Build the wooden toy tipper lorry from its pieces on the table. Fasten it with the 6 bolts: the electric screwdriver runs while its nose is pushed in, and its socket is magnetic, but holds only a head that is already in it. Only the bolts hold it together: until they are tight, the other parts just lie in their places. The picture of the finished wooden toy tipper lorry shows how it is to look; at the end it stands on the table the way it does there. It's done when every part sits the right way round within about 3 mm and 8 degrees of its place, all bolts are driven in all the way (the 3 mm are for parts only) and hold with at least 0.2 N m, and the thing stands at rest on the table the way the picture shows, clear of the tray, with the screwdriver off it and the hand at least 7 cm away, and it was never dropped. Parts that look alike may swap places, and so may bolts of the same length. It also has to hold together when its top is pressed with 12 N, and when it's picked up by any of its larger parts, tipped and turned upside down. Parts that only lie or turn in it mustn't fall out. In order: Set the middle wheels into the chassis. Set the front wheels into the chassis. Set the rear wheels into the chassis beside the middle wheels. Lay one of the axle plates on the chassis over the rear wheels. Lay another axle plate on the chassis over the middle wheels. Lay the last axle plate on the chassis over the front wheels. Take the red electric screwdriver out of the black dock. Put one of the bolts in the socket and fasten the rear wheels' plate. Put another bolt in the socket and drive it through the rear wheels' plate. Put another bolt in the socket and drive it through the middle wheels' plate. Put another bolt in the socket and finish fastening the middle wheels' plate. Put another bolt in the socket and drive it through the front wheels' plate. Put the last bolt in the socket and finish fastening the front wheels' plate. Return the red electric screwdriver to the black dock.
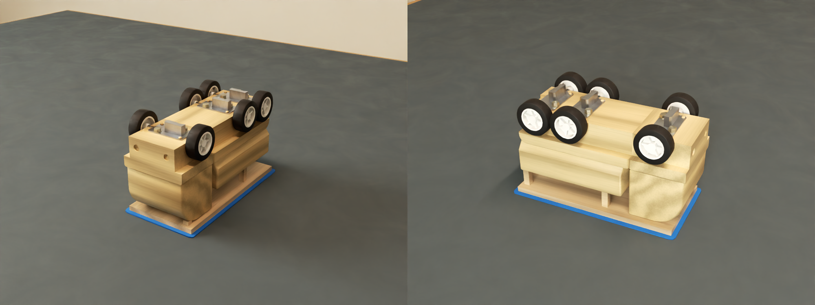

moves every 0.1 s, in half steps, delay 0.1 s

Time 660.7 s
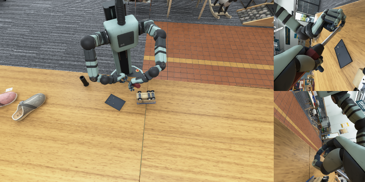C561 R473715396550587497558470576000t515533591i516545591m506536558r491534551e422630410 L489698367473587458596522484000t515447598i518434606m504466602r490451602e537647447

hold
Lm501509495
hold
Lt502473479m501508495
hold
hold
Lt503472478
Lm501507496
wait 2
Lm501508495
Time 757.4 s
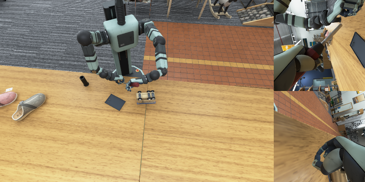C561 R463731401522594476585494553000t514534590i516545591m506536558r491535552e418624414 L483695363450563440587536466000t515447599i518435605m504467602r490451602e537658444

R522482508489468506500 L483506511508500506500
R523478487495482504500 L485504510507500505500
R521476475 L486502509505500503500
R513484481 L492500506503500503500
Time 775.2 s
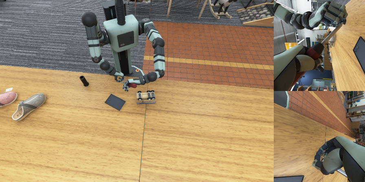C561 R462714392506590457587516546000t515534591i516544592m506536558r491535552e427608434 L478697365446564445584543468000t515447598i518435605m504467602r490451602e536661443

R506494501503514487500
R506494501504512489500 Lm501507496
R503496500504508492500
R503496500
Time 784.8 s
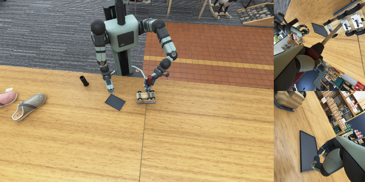C561 R445725375500598480530481406000t515530590i515549592m505536562r492534555e441616428 L518687358489538408589463474000t515446598i518435605m504467602r490451602e533632453

R484508480506558492500e523514500
R482508481506558492500
R483508483506558492500e514516489
R485508481506556495500e500516477
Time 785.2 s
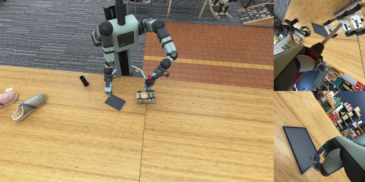C561 R442728371499599486488486402000t515530590i515549592m505536562r492534555e449619429 L518687358489538408589463474000t515446598i518435605m504467602r490451602e533633453

R485508481506556495500
R485510481506556495500
R485510481507556497500
R485508481506556498500
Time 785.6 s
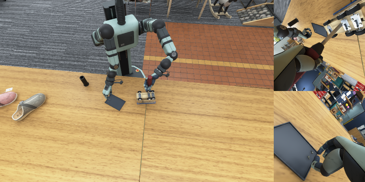C561 R439730367499600492448492415000t515530590i515549592m505536562r492534555e450623425 L518687358489538408589464474000t515446598i518435605m504467602r490451602e533632453

R485508481506556498500
R486510483507554499500
R487516487506540501500
R491524495503522500500
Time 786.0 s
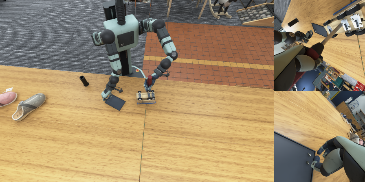C561 R436732363498600497418497443000t515530590i515549592m505536562r492534555e451629420 L518687358489538408589464474000t515446598i518435605m504467602r490451602e533632453

R494518499500510500500
hold
hold
hold
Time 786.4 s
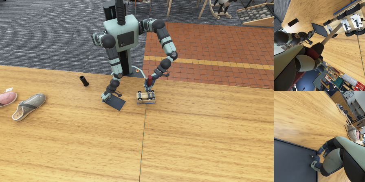C561 R435736362497600499412497452000t515530590i515549592m505536562r492534555e451633417 L518687358489538408589464474000t515446598i518435605m504467602r490451602e533632453

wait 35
Lm501507497
hold
Lm501507496
Lm501509495
hold
Lm501508495
Lm501507496
hold
Lm501507496
Lt502477483m501508495
hold
hold
hold
hold
Lm501507496
hold
L497496503
hold
L497498503
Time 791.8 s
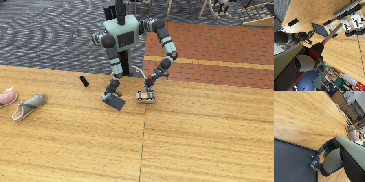C561 R435736362497600499412497452000t515530590i515549592m505536562r492534555e451633417 L518687358489538408589464474000t515446598i518435605m504467602r490451602e533632453

hold
hold
hold
Lm501508495
hold
hold
Lm501507496
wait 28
Lt501477483
hold
hold
hold
hold
hold
hold
hold
hold
hold
hold
hold
hold
hold
hold
hold
hold
hold
L498500504
L497506503
L497506503
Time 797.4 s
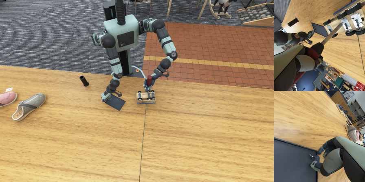C561 R435736362497600499412497452000t515530590i515549592m505536562r492534555e451633417 L517687358489538408589464474000t515446598i518435605m504467602r490451602e533632453

L498502504
hold
hold
hold
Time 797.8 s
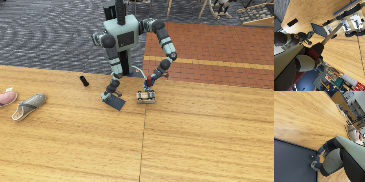C561 R435736362497600499412497452000t515530590i515549592m505536562r492534555e451633417 L517688358489538408589463474000t515446598i518435605m504467602r490451602e532633452

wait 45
L500498503
L500502503
L498508504
L498510504
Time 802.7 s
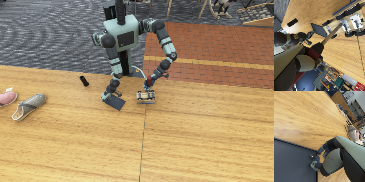C561 R435736362497600499412497452000t515530590i515549592m505536562r492534555e451633417 L517689358489538408589463474000t515446598i518435605m504467602r490451602e532633452

L500512503
hold
hold
hold
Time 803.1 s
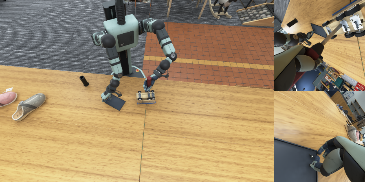C561 R435736362497600499412497452000t515530590i515549592m505536562r492534555e451633417 L517689358489538408589463474000t515447599i518436605m504467602r490451602e532634452

hold
hold
hold
hold
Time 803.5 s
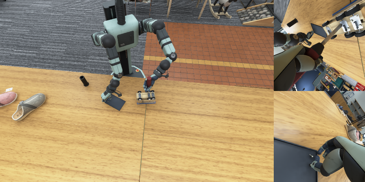C561 R435736362497600499412497452000t515530590i515549592m505536562r492534555e451633417 L517689358489538408589464474000t515447599i518436605m504467602r490451602e533634452

hold
Le494512492
hold
hold
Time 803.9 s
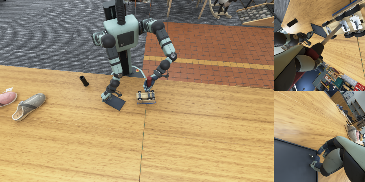C561 R435736362497600499412497452000t515530590i515549592m505536562r492534555e451633417 L517689358489538408589464474000t515447599i518436605m504467602r490451602e532634451

R503506497
R505518493
R503524495 L500508503
R502524496
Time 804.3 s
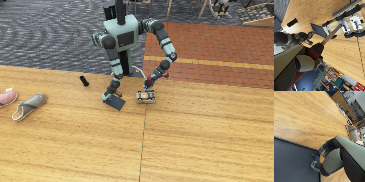C561 R435738361497600499412497452000t515530590i515549592m505536562r492534555e452635416 L517689358489538408589464474000t515447599i518436605m504467602r490451602e531634451

R500516500
Lt502476483
hold
Lm501506497
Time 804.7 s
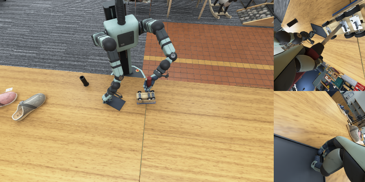C561 R435741360497600498412497452000t515530590i515548591m505536562r492534555e452638414 L517690358489538408589464474000t515447599i518436605m504467602r490451602e531634451

L500508503t503475482
Lt503475481
Lm501507496
hold
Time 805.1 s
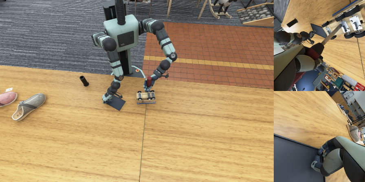C561 R435741360497600498412497452000t515530590i515548591m505536562r492534555e452638414 L517690358489538408589464474000t515447598i518436605m504467602r490451602e531634451

Rt500503500i500498501 Lt502477483
Rt500505500i500496501 L498508501
Lt502477484
R501504502502500499500t500504500i501495499
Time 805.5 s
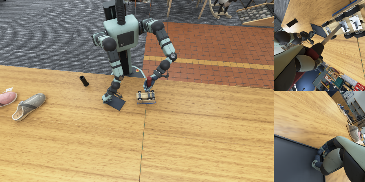C561 R435740360497600498412497452000t515533590i515547592m506536562r492534555e452638414 L517690358489538408589464474000t515446598i518436605m504467602r490451602e531635451

Rt500499500i500499499 Lt503476483
Rt500501499i500497499m500500499r500500499 Lt503475482
Rm500500498r500500498 L500508503t503474481
hold
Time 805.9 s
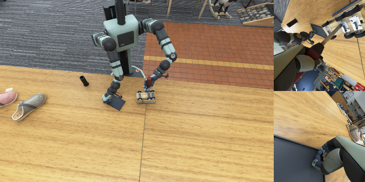C561 R435740360497600498412497452000t515534590i516545592m506536561r492534555e452638414 L517690358489538408589464474000t515448599i518436605m504467602r490451602e531635451

Rm500500498r500500498
Rm500500498 Lt502475482m501506497
Rr500501498 Lm501508495
hold
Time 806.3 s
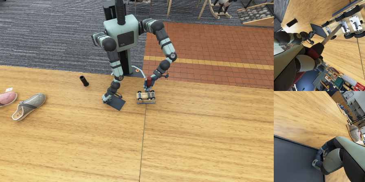C561 R435740360497600498412497452000t515534590i516545592m506536559r492534553e452638414 L517690358489538408589464474000t515447599i518436605m504466603r490451602e531635451

Rm500500499
L500508503
R503502503 Lm501507496
R503498503 Lt503475481
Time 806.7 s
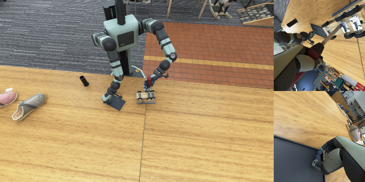C561 R435740360497600498412497452000t515534590i516545592m506536558r491535551e452638414 L517690358489538408589464474000t515448599i518436605m504467602r490451602e531635451

R503494503
R501486502i500497498
R500480500 Lt502476483
R498478501 Lt502477483
